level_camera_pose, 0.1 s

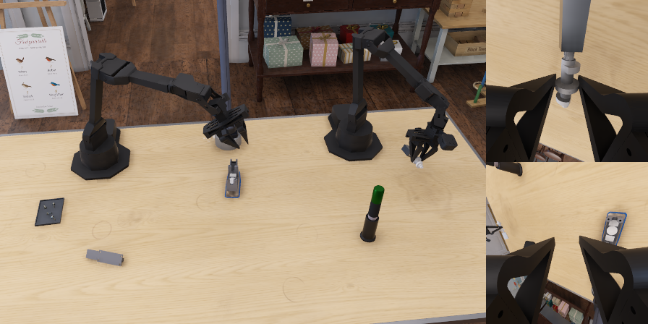R -8 935 1201, 53 85 -4, -85 53 -4, 30. L 586 1069 1275, -22 96 -17, 94 26 22, 27. Camera 1152, 0 64 76, 100 0 0
R498734550553585496415553496030 L646767569478596483594526522027

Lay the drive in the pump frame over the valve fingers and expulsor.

R500728550563577497423563497030 L636765566464591481590539517022
